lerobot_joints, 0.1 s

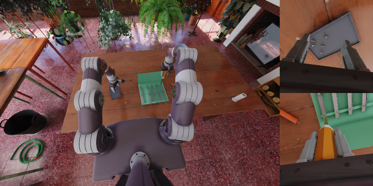R joints 13 44 22 63 1 51 -13, 553 -298 936, 0 2 -100, 1 100 2, 35. L joints -3 61 5 84 0 30 66, 527 160 830, 0 0 -100, -89 46 0, 70. Torso joints 735. Base. Camera 11 -9 1594, 49 -6 -87, -12 -99 0
{"right_j1.pos": 13.1, "right_j2.pos": 44.3, "right_j3.pos": 21.6, "right_j4.pos": 63.2, "right_j5.pos": 1.5, "right_j6.pos": 50.9, "right_j7.pos": -13.5, "right_grip.pos": 37, "left_j1.pos": -3.4, "left_j2.pos": 60.6, "left_j3.pos": 5.1, "left_j4.pos": 83.9, "left_j5.pos": -0.1, "left_j6.pos": 30.2, "left_j7.pos": 66.1, "left_grip.pos": 74, "t1.pos": 735.5, "forward.pos": 0.0, "left.pos": 0.0, "turn_left.pos": 0.0}

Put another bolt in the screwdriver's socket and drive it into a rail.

{"right_j1.pos": 13.1, "right_j2.pos": 45.6, "right_j3.pos": 21.5, "right_j4.pos": 62.2, "right_j5.pos": 0.3, "right_j6.pos": 50.2, "right_j7.pos": -12.8, "right_grip.pos": 27, "left_j1.pos": -3.4, "left_j2.pos": 60.5, "left_j3.pos": 5.1, "left_j4.pos": 84.0, "left_j5.pos": -0.1, "left_j6.pos": 30.2, "left_j7.pos": 66.1, "left_grip.pos": 74, "t1.pos": 735.7, "forward.pos": 0.0, "left.pos": 0.1, "turn_left.pos": 0.0}
